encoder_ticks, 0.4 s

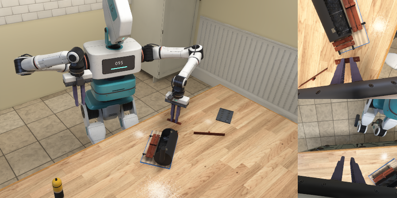R joints 127 61 -95 111 -63 109 -129, 368 -291 298, 0 0 -100, -4 100 0, 21. L joints 108 47 -112 105 -80 79 1, 455 230 105, 0 0 -100, -80 -60 0, 17. Torso joints 288. Base. Camera 1522 -521 1094, -74 39 -55, 44 90 6
3489,2747,970,3308,1329,3286,578,21,3281,2588,777,3237,1139,2949,2058,17,288,0,0,2048

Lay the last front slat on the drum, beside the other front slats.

3489,2747,970,3308,1329,3286,578,21,3262,2573,768,3235,1123,2927,2209,0,288,0,0,2048
